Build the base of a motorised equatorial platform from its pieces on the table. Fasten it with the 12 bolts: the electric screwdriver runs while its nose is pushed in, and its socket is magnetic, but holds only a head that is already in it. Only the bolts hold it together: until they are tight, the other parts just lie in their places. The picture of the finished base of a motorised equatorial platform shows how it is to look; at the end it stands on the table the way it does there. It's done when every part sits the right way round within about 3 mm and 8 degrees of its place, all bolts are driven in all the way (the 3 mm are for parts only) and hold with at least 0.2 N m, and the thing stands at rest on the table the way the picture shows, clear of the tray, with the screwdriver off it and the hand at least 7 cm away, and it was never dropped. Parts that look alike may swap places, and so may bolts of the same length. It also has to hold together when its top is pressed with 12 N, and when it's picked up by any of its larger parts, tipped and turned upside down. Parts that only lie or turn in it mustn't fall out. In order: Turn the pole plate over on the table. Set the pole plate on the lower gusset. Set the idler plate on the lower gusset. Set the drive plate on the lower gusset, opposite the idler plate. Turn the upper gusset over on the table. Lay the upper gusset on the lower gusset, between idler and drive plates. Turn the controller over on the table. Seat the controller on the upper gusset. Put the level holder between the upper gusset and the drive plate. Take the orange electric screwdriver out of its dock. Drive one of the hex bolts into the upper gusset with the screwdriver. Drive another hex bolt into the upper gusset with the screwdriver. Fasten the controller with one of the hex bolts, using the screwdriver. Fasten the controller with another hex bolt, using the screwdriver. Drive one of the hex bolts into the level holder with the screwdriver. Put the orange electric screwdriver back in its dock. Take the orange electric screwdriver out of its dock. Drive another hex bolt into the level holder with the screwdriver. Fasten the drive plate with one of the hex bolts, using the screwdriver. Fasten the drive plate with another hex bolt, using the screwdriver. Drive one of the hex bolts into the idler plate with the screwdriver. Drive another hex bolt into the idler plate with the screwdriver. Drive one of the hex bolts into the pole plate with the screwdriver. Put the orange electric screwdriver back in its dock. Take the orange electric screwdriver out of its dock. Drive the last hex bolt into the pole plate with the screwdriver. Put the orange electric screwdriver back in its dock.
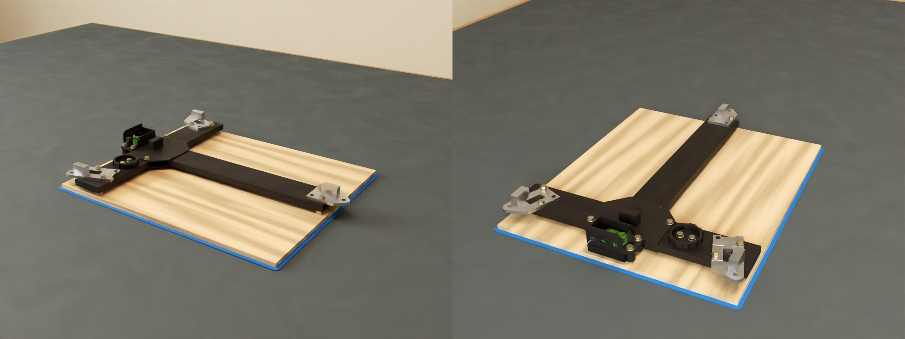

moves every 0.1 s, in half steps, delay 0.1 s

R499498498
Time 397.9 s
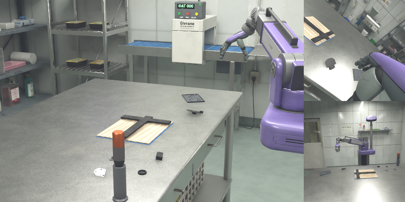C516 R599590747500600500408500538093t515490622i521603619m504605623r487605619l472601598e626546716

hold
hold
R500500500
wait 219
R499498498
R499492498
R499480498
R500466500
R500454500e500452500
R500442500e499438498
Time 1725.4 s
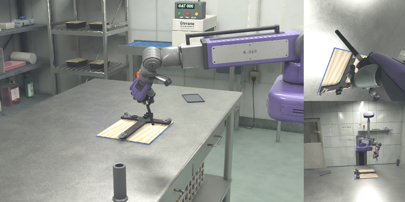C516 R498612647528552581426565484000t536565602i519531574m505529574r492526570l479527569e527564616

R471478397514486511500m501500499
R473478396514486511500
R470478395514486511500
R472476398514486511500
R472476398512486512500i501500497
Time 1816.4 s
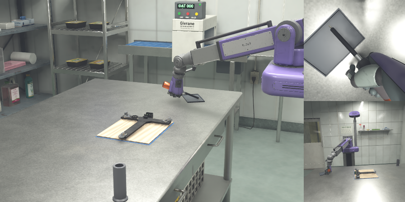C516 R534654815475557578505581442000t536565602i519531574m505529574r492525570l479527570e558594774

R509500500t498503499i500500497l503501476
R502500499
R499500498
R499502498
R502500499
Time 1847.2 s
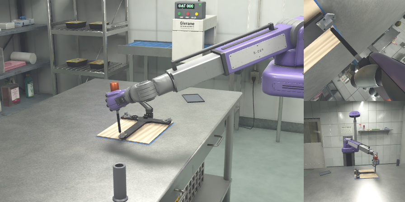C516 R462623676473513595412537470000t536565601i519532573m506529574r492525570l479527570e520594645

R516496497503500512500
hold
hold
Rl503501477
hold
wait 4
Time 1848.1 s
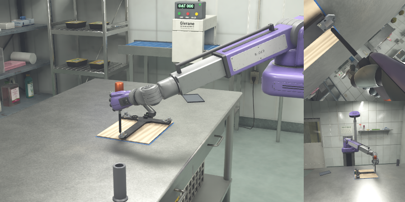C516 R464622675472510596410532470000t536565602i519531574m506529574r492525570l479527570e525597644

hold
hold
Rt498502500m500501499
Ri501498497
hold
hold
hold
Rt498503498
Rm500500499
Ri501499496
Rm500499499
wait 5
Ri501500497
hold
Rt499503498
hold
hold
hold
hold
Rm500500499
hold
hold
Rt498502499
R499498503501500497500i501499497
R490498507498500490500m500501499l503501478
R481498511492500479500
R472504516489500472500
R470508516487500468500
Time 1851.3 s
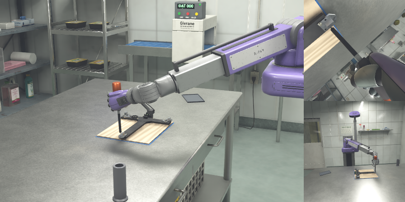C516 R462623677473514595413539470000t536565602i519532574m506529574r492525570l480527570e521594645

R481508511491500480500
R495502503495500494500i500499497
R501500502m500500499
R501500502
R499500503m500499499
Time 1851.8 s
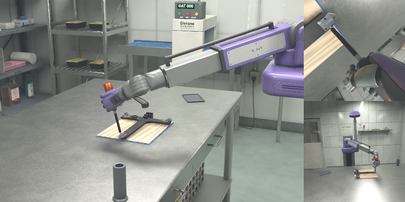C516 R457625678476523594419549467000t536565602i519532573m505529574r492525570l480527570e513590648

hold
R506494499502500508500
R515488495505500515500
R525486492508500521500
R529488491509500524500
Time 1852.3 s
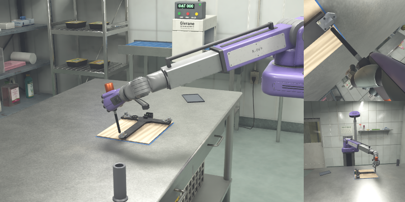C516 R458625678475520595417546468000t536565602i519532573m506529574r492525570l480527570e516592647

R528490489508500523500
R525492492507500519500
R516494497503500512500
R508496498i501498497
Rl502501478
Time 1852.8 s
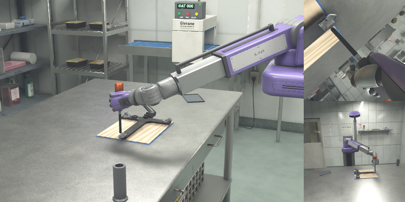C516 R464622676472509596410532470000t536565602i519532573m506529574r492525570l480527570e525597644

hold
Rt498502499
hold
Rl503501478
Ri501499497m500500499
hold
hold
hold
hold
Ri501500496
Rm500501499
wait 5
Rm500500499
hold
Ri500499497m500499500
hold
hold
Ri501499497
Rm500500499
hold
hold
hold
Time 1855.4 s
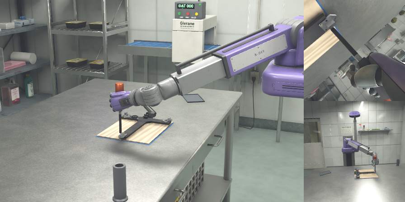C516 R464622676472509596410532471000t536565602i519532573m506529574r492525570l480527570e525598644

hold
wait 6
R503498501
R503500501m500500499
R501502502
R500500504
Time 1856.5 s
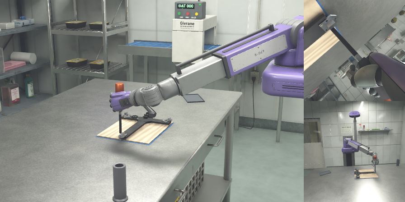C516 R464623676472509596410532471000t536565602i519532573m506529574r492525570l480527570e525598644

R499500503
R498498501t499503498r499503484
R499498498
R501500497
R505500497
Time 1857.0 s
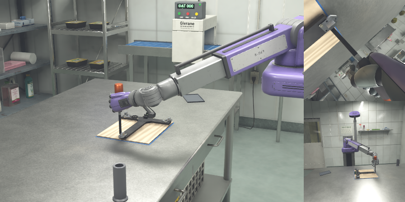C516 R464623676472509596410533471000t536565601i519532573m506529574r492525570l480527570e524598644

R506500499
R506500499
R507500501
R506500504t498502499
R503500505
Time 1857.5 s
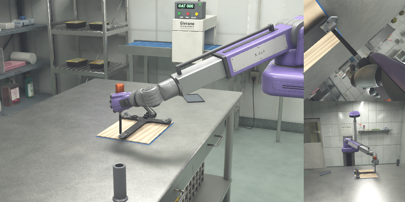C516 R465624676472509596410532471000t536566601i519532574m505529574r491525570l479527570e525598644

R498500505
R497500504
R498502501i501498497
R502504499502500499500
R503504501
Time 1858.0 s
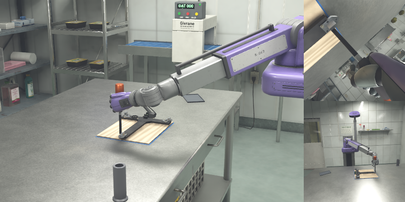C516 R464624676472510596410532470000t536565601i519531574m505529574r491525570l479527570e525598644

R503504501i501499497r500503484
R501504502m500501499
R501504502l503501479
hold
Rm500500499
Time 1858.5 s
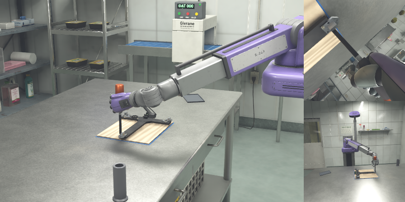C516 R464624676472510596410532470000t536565601i519531574m505529574r492525570l479527570e525599644

hold
hold
R501504502
hold
hold
